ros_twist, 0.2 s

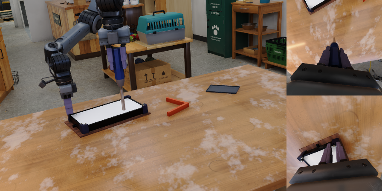R 486 -13 61, 0 0 -100, -23 -97 0, 17. L 400 340 306, 0 1 -100, -83 56 0, 30. Base. Camera 867 1295 583, -47 -81 -35, -84 53 -10

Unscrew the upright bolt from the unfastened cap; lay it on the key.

right_twist: {linear: {x: 0.000, y: 0.001, z: -0.007}, angular: {x: 0.00, y: 0.01, z: 0.00}}
right_gripper: {position: 0.014}
left_twist: {linear: {x: 0.000, y: 0.000, z: 0.000}, angular: {x: 0.00, y: 0.00, z: 0.00}}
left_gripper: {position: 0.000}
cmd_vel: {linear: {x: 0.000, y: 0.000}, angular: {z: 0.00}}
